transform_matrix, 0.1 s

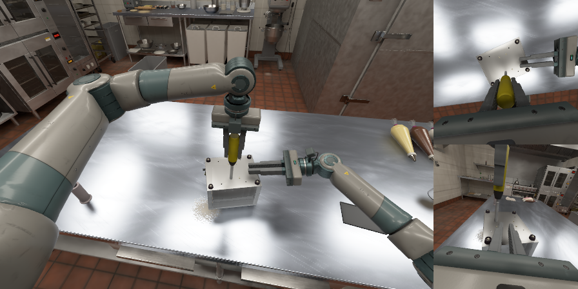R 598 -50 181, 0 97 -24, 100 0 0, 15. L 561 24 290, 0 0 -100, 0 -100 0, 32. Camera 137 11 733, 71 11 -69, 15 -99 0
right matrix: 0.000 1.000 -0.001 0.598 0.242 0.001 0.970 -0.050 0.970 0.000 -0.242 0.181; gripper: 0.015
left matrix: 1.000 0.003 0.002 0.561 0.003 -1.000 -0.003 0.024 0.002 0.003 -1.000 0.290; gripper: 0.032

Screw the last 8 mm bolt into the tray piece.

right matrix: 0.000 1.000 -0.001 0.598 0.242 0.001 0.970 -0.049 0.970 0.000 -0.242 0.181
left matrix: 1.000 0.003 0.005 0.562 0.003 -1.000 0.000 0.025 0.005 0.000 -1.000 0.285; gripper: 0.023
